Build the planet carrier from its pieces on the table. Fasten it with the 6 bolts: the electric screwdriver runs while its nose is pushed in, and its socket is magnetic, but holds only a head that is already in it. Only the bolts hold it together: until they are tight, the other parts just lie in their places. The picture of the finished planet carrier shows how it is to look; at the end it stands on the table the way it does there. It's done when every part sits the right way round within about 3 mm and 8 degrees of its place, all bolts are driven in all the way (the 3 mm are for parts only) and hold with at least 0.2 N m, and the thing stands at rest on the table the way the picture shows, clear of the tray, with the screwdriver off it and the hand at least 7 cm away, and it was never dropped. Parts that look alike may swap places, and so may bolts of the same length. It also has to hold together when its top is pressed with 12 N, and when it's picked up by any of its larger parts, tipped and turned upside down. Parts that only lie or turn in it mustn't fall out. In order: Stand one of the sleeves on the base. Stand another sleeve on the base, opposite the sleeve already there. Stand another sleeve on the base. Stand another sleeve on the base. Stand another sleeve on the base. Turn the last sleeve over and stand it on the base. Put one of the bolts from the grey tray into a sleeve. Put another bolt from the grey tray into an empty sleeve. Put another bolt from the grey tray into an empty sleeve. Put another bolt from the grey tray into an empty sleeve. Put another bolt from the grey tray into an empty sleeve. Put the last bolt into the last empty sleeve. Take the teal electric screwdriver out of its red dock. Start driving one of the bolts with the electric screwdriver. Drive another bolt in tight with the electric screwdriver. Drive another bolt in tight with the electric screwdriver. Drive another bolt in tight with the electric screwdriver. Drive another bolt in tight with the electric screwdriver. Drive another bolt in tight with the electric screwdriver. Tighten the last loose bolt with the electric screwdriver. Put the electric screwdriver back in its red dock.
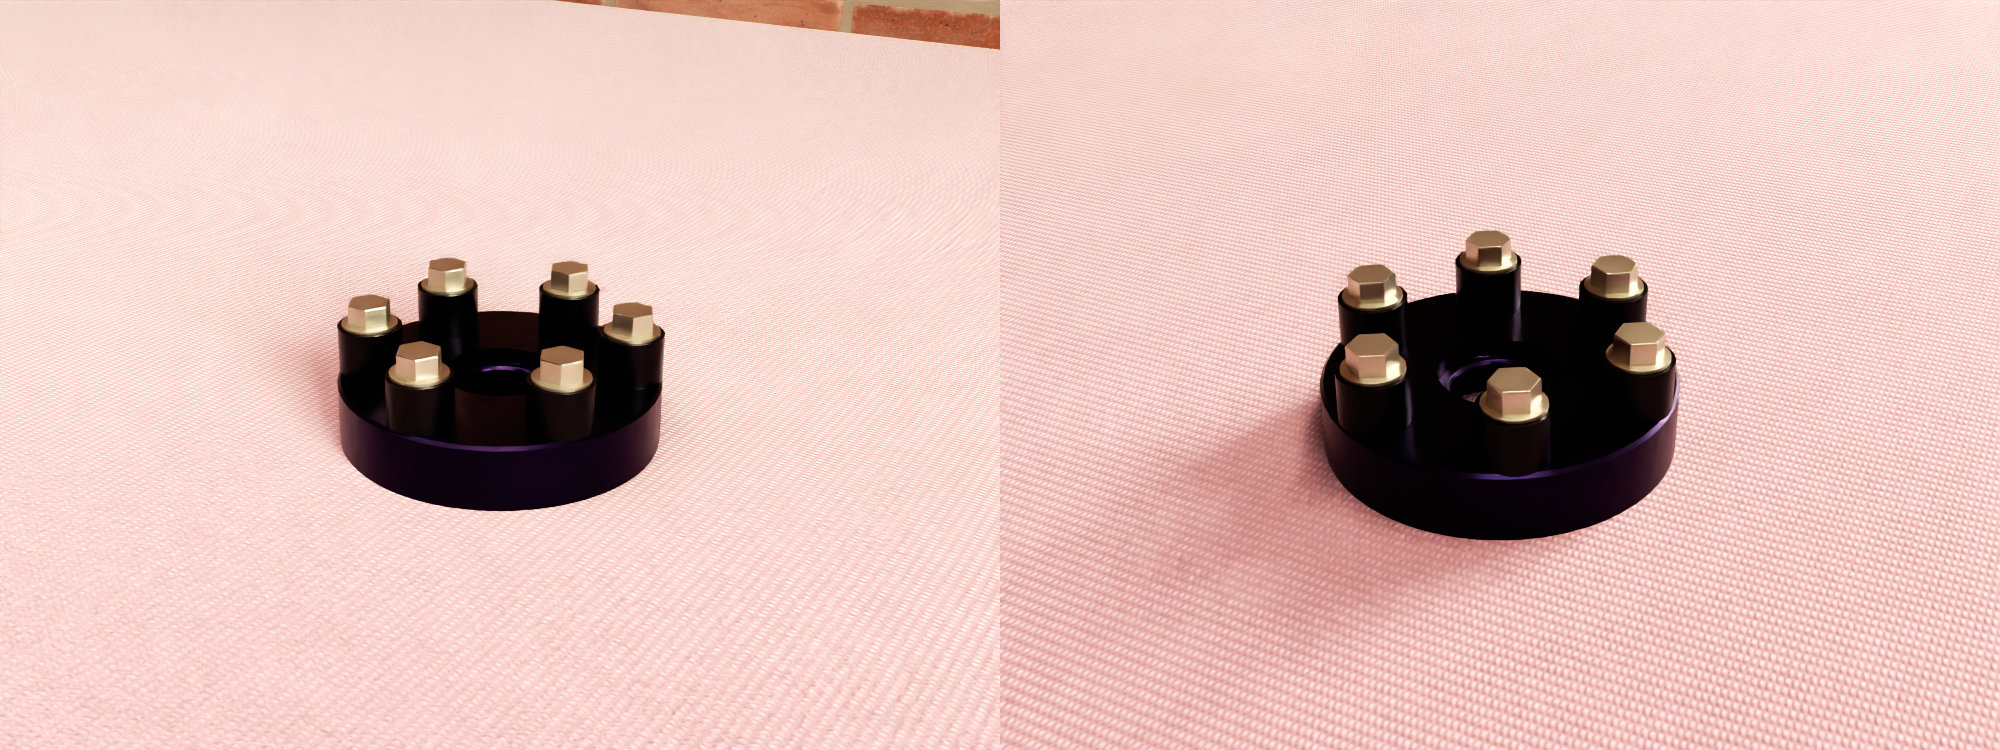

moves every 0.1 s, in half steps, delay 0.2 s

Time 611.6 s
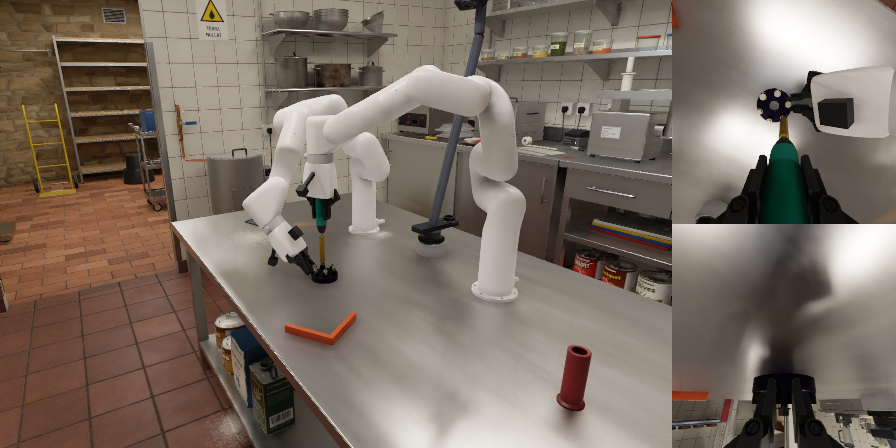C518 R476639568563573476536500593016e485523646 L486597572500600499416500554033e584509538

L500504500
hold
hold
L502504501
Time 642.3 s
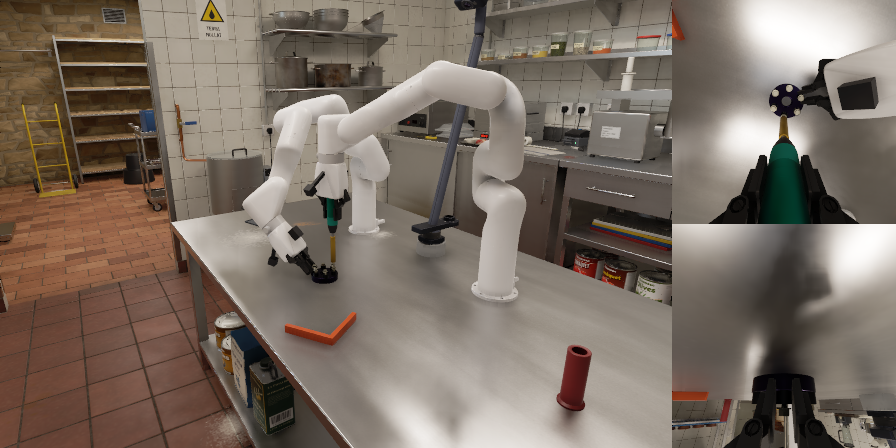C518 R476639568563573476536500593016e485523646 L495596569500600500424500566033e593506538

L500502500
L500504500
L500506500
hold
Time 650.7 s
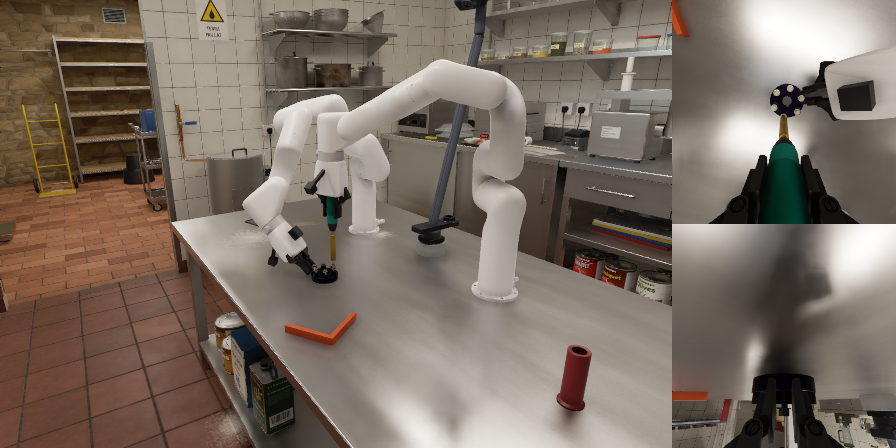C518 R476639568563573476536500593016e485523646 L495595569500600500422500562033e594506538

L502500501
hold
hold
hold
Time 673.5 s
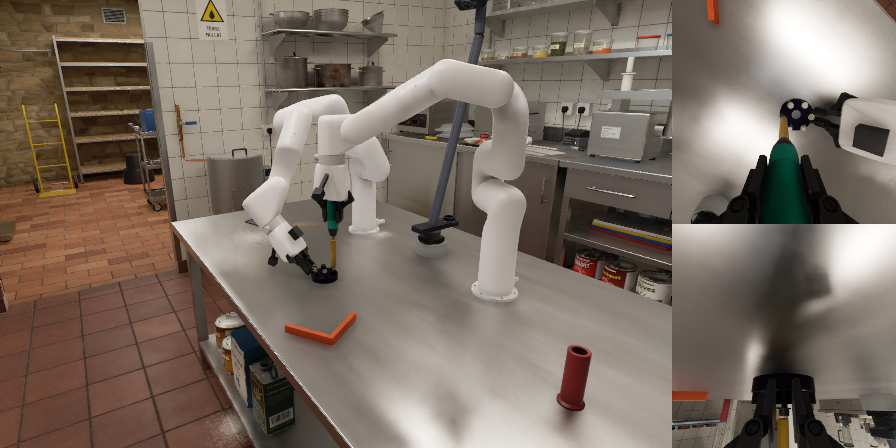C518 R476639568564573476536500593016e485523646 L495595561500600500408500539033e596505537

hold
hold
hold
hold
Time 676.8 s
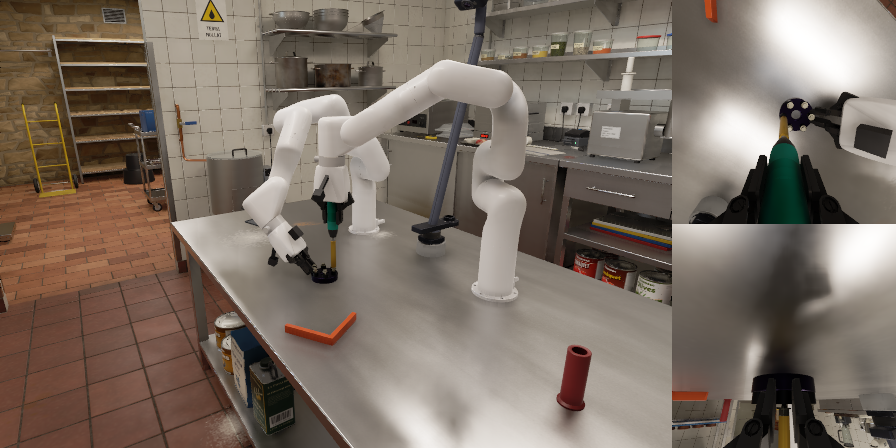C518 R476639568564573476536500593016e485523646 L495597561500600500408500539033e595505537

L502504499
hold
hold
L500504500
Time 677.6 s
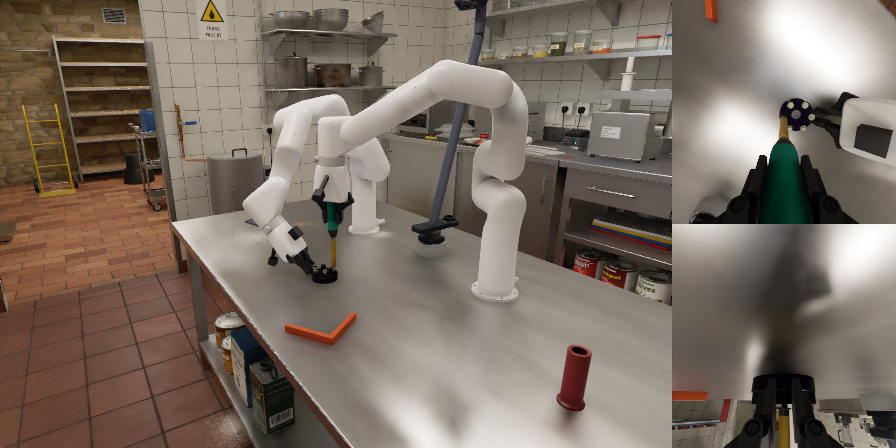C518 R476639568564573476536500593016e485523646 L495597561500600500408500539033e595505537

hold
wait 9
L502504499
hold
L505504497
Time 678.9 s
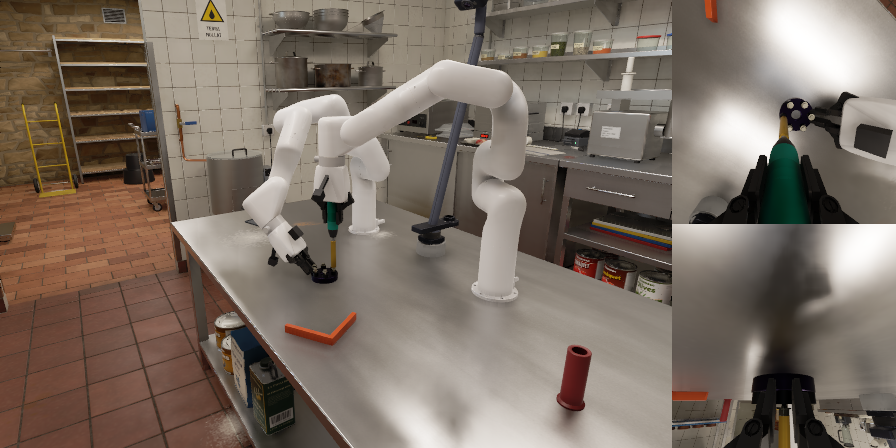C518 R476639568564573476536500593016e485523646 L495597561500600500408500539033e595505537

hold
L503504497
L502502499
L499496498
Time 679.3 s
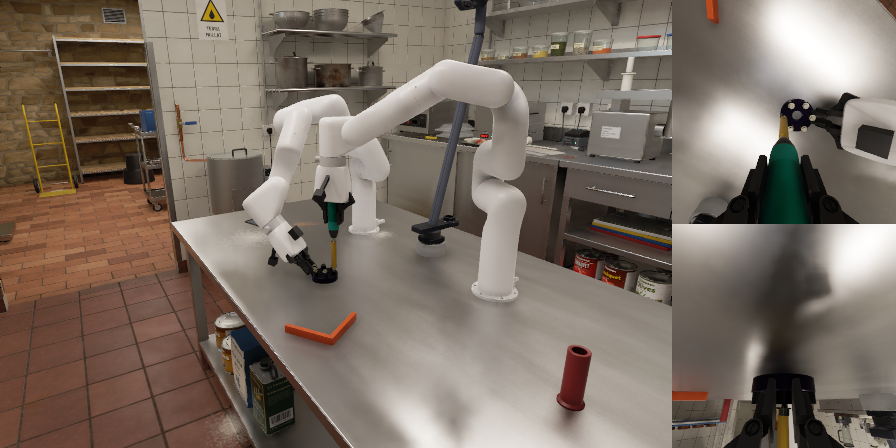C518 R476639568564573476536500593016e485523646 L496597561500600500408500539033e596505537

hold
hold
hold
hold
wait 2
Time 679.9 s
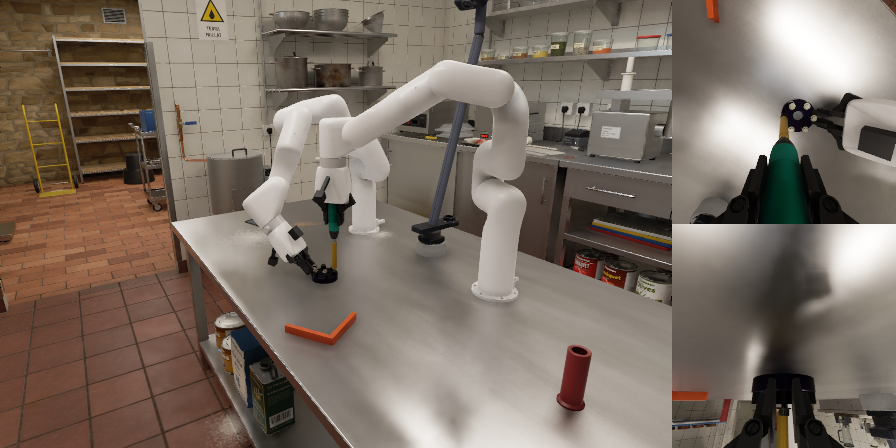C518 R476639568564573476536500593016e485523646 L496597560500600500408500539033e596505537

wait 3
L500496500
L502484501
L501472502
L500470506
L501480511
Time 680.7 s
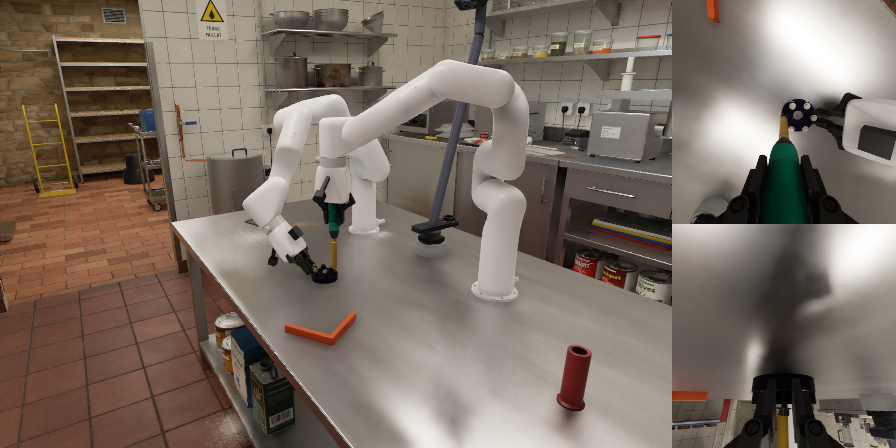C518 R476639568564573476536500593016e485523646 L496596560500600500408500539033e596505537

hold
hold
L501498498
hold
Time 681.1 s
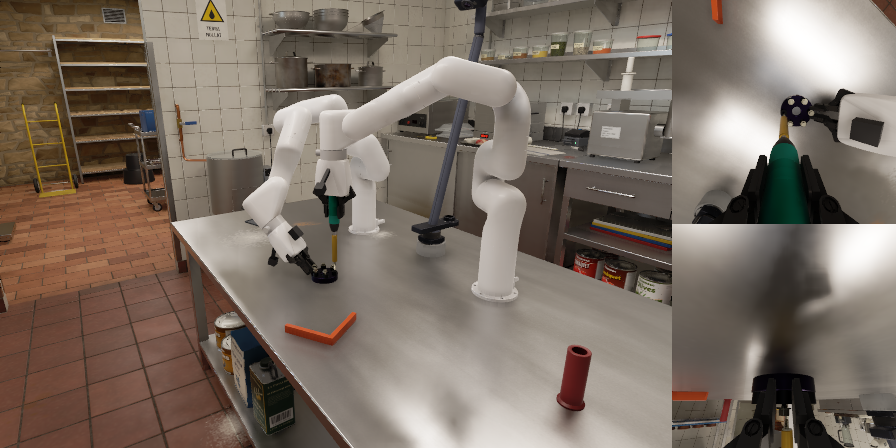C518 R476639568564573476536500593016e485523646 L496592562499600500408500539033e598505538

hold
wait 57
L500500500
L499504496
L497510491501498498500
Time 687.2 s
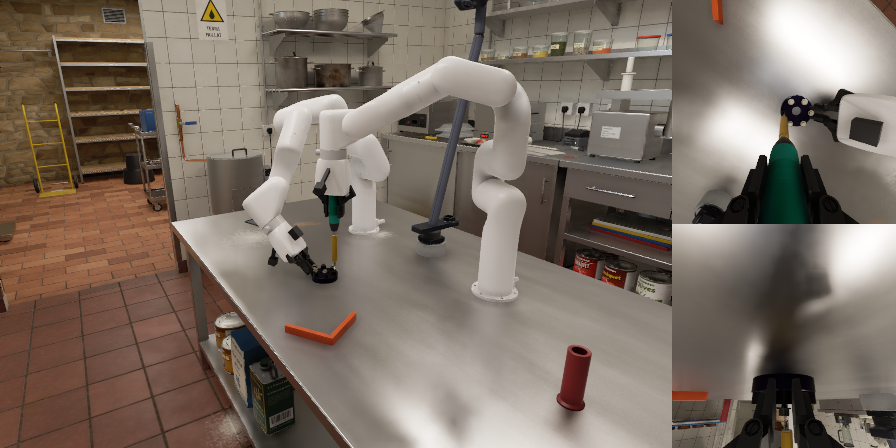C518 R476639568564573476536500593016e485523646 L496592562500600500408500539033e598505538

L495514488501496498500
L497512491
L501516496500498500500
L500506500
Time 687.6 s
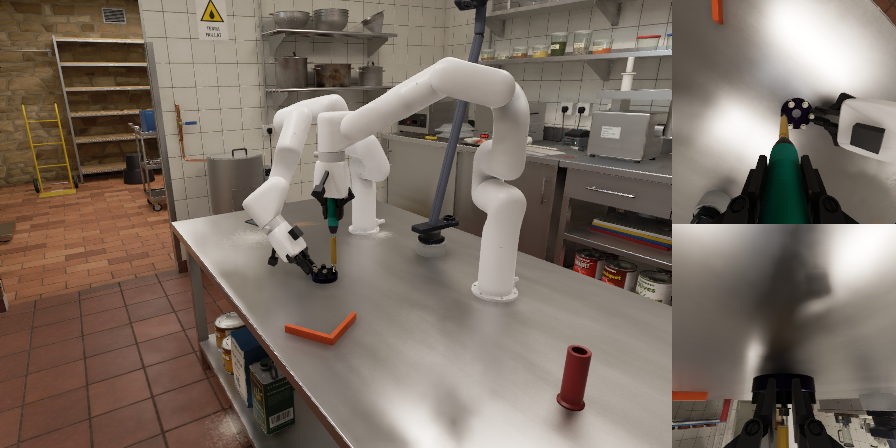C518 R476639568564573476536500593016e485523646 L495594560500600500407500537033e596505537

L498500501
hold
hold
hold
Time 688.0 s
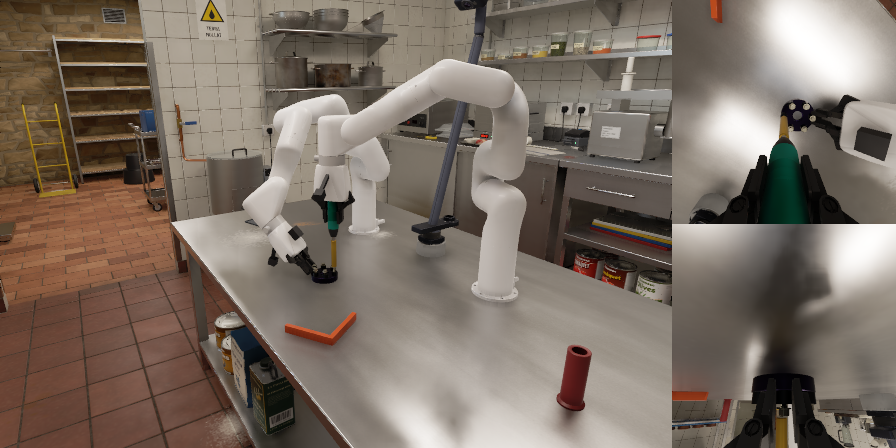C518 R476639568564573476536500593016e485523646 L495596560500600500407500536033e596505537

hold
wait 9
L502498501
L501498502
hold
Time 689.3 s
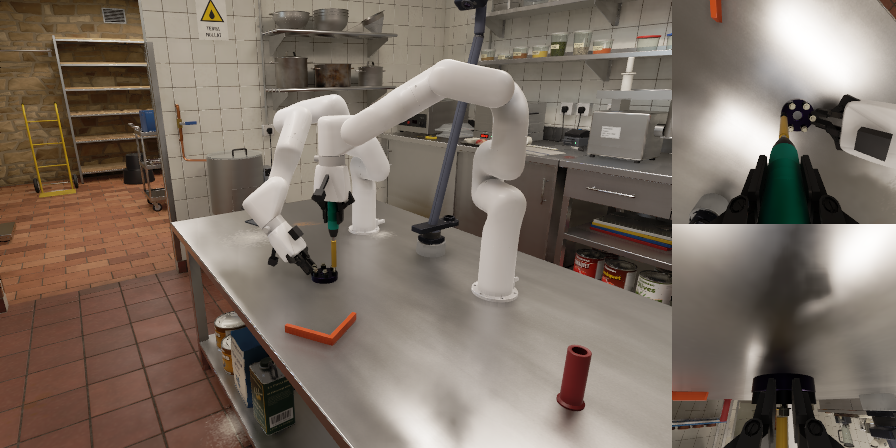C518 R476639568564573476536500593016e485523646 L495596560500600500407500537033e596505537

hold
hold
hold
hold
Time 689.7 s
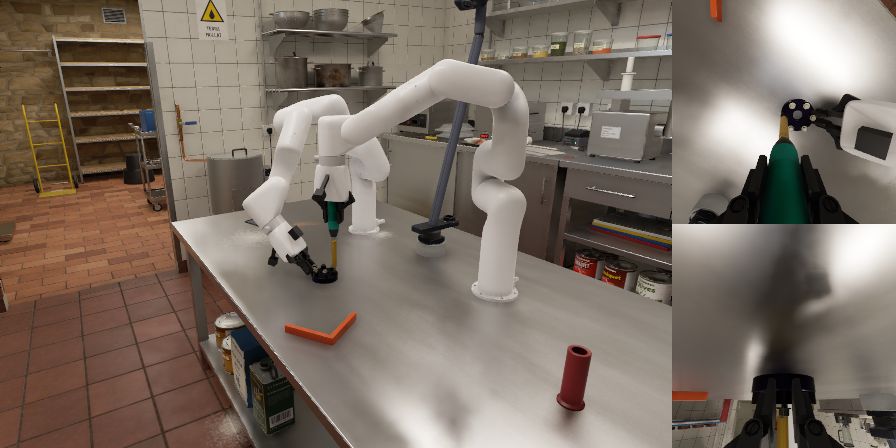C518 R476639568564573476536500593016e485523646 L495596560500600500407500537033e596505537

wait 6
L500500500
L500502500
L500504500
L500504500
L500504500
L500504500
L500504500
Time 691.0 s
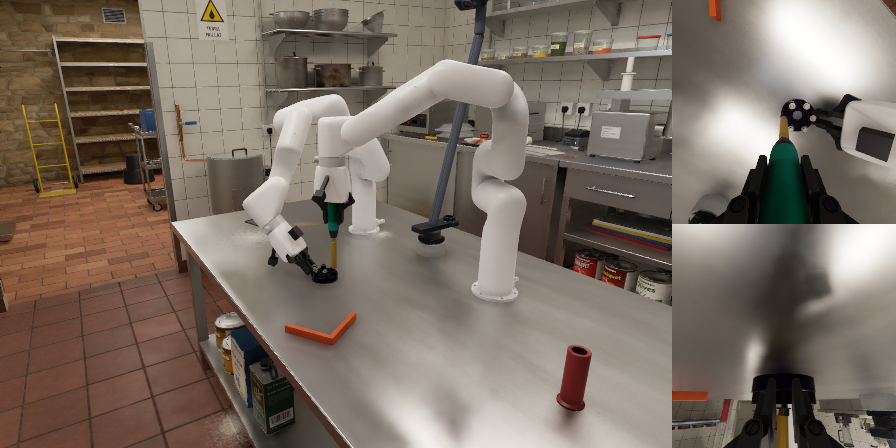C518 R476639568564573476536500593016e485523646 L495597560500600500407500537033e596505537

L500502500
L502504501
L500504500
hold
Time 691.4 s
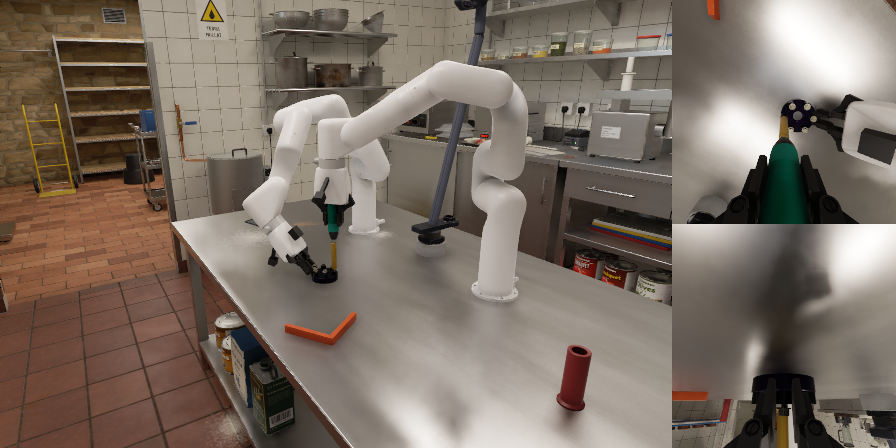C518 R476639568564573476536500593016e485523646 L495598560500600500407500537033e595505537

L500504500
hold
hold
hold
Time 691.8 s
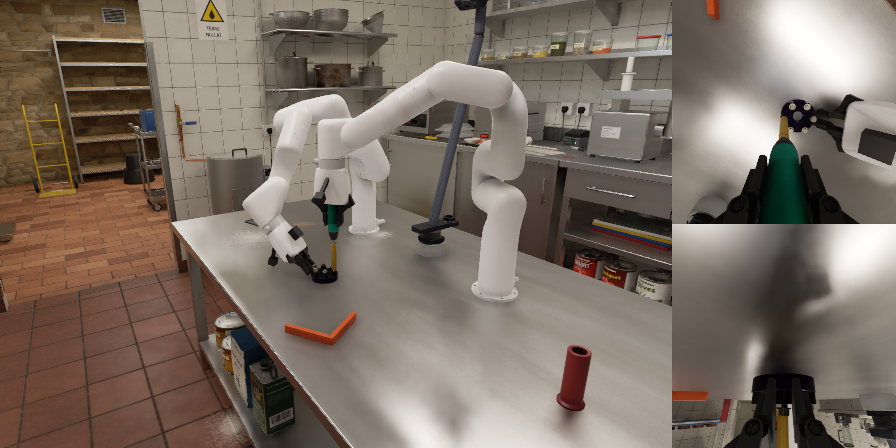C518 R476639568564573476536500593016e485523646 L495598560500600500407500537033e595505537

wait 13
L501500498
L499496498
L499498498
hold
L500500500
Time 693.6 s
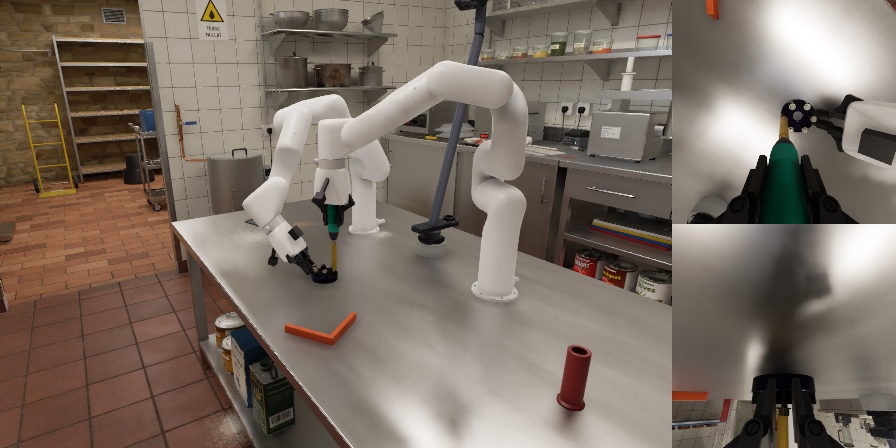C518 R476639568564573476536500593016e485523646 L495598560500600501407500537033e595505537

L502502501
L502504501
L502506499
L502508499
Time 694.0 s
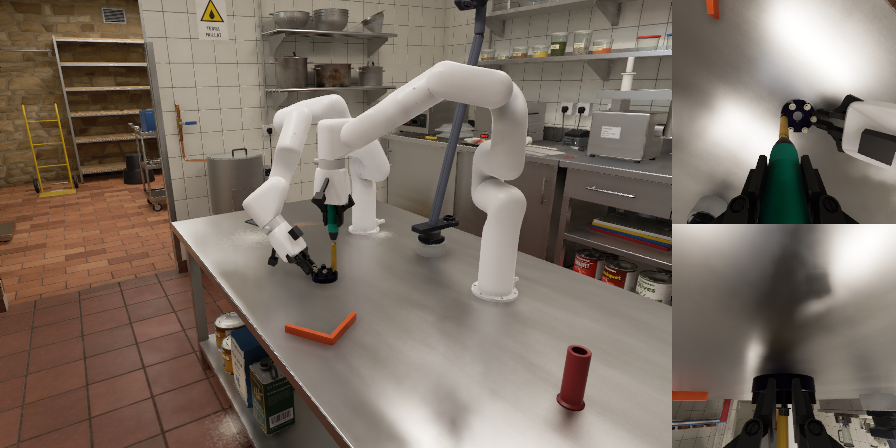C518 R476639568564573476536500593016e485523646 L495598560500600501407500537033e595505537

hold
L502508499
hold
L502510499
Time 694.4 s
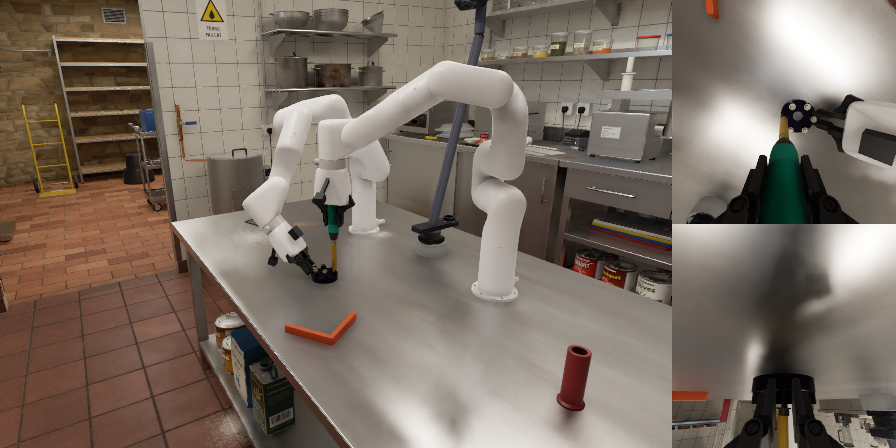C518 R476639568564573476536500593016e485523646 L495598560500600501407500537033e595505537

hold
hold
hold
L502510499
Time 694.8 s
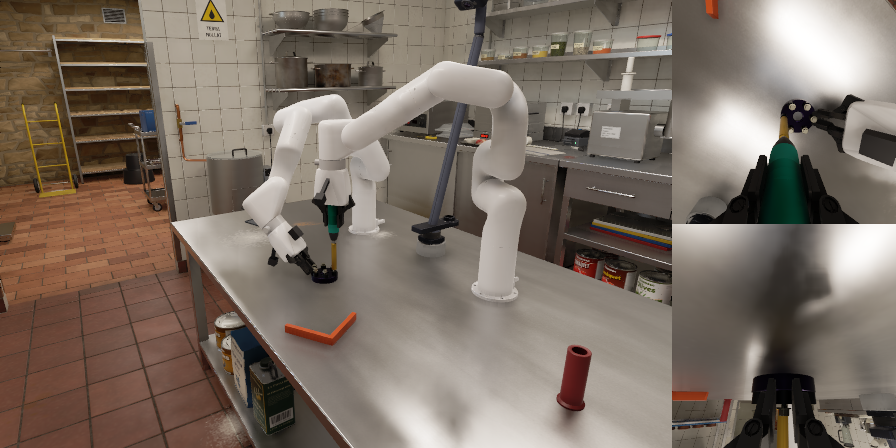C518 R476639568564573476536500593016e485523646 L495599560500600501407500537033e595505537

hold
hold
L502510499
hold
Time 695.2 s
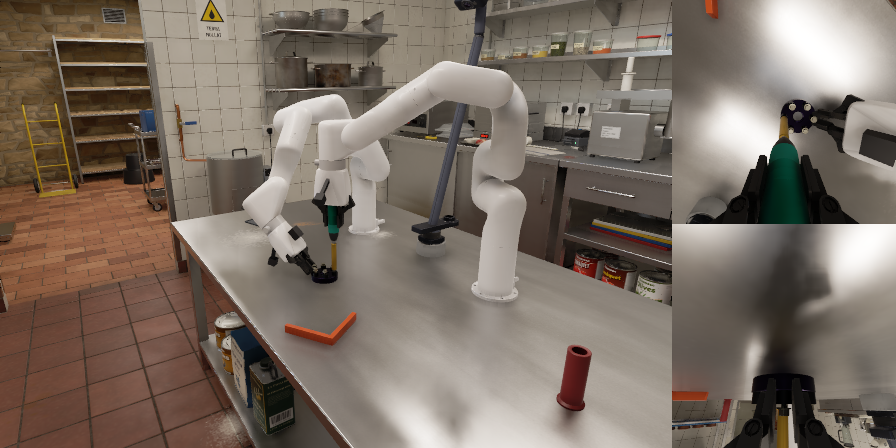C518 R476639568564573476536500593016e485523646 L495599560500600501407500537033e595505537

L502510501
hold
L502510499
hold
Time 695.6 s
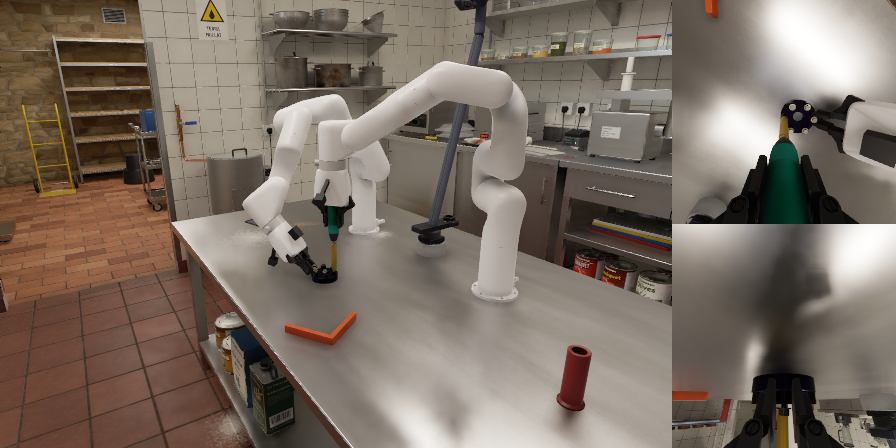C518 R476639568564573476536500593016e485523646 L495599560500600501407500536033e595505537

hold
L502510499
hold
L504510499
